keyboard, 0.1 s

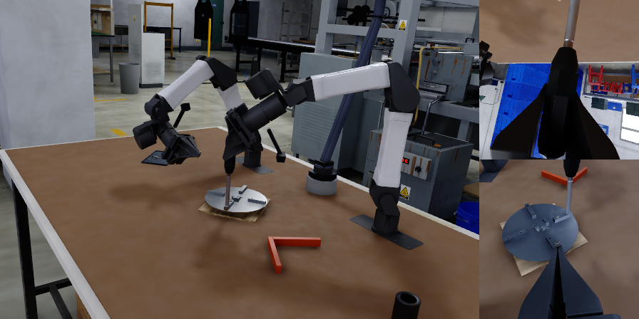R -101 398 1250, 60 42 -68, -68 -18 -71, 1. L -9 353 1104, -80 60 4, -5 0 -100, 29. Camera 531, 2 31 95, 100 -6 0

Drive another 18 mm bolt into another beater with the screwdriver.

R> x1 L> r1 x11
